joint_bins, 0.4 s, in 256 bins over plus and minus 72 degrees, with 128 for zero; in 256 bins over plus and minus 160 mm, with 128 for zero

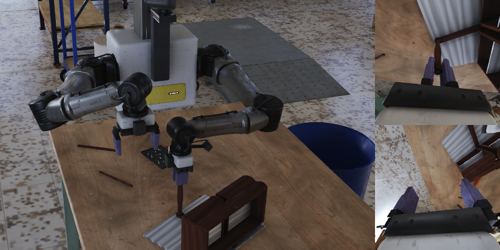R joints 95 34 -68 82 91 -115 49, 583 -217 365, 0 0 -100, 0 100 0, 94. L joints 82 11 -86 97 82 -93 -5, 469 -45 152, -1 0 -100, 100 0 -1, 16. Torso joints 266. Base. Camera 1958 -574 1174, -83 31 -46, 33 94 2

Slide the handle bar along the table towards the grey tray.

128 128 128 128 128 128 128 255 127 131 128 142 127 127 132 0 128 128 128 128
